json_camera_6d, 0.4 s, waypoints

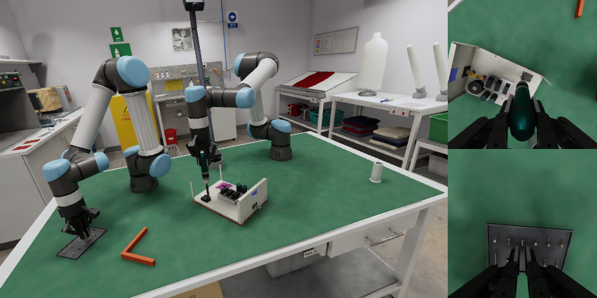R -533 320 816, 8 92 38, -18 39 -90, 8. L -84 48 891, 8 92 38, -96 -3 29, 30. Camera 1360, -8 -92 -38
{"right": {"position": [-0.533, 0.320, 0.816], "rotation": [0.980, -0.007, -0.199, -0.181, 0.388, -0.904], "gripper": 0.008}, "left": {"position": [-0.084, 0.048, 0.891], "rotation": [-0.276, 0.389, -0.879, -0.958, -0.033, 0.286], "gripper": 0.030}}

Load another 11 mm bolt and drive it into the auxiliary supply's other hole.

{"right": {"position": [-0.533, 0.326, 0.818], "rotation": [0.980, -0.007, -0.199, -0.181, 0.388, -0.904], "gripper": 0.009}, "left": {"position": [-0.084, 0.050, 0.892], "rotation": [-0.276, 0.389, -0.879, -0.958, -0.033, 0.286], "gripper": 0.020}}
